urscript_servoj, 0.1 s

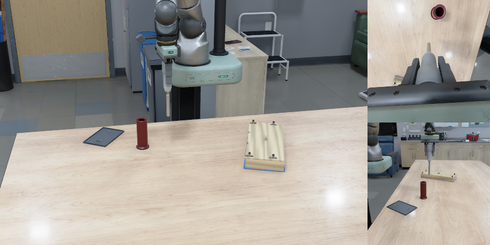R joints 40 26 23 104 -12 53 74, 499 -185 270, -1 0 -100, -100 -8 1, 35. Torso joints 563. Base. Camera 2040 -420 771, -90 17 -39, 19 98 0
servoj([0.6989, 0.4465, 0.4015, 1.8159, -0.2126, 0.9291, 1.2878])
rq_move(174)
set_torso([0.563])
set_base([0.000, 0.000, 0.0000])

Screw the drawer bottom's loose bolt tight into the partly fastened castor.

servoj([0.5776, 0.4594, 0.3752, 1.8186, -0.2060, 0.9095, 1.4877])
rq_move(197)
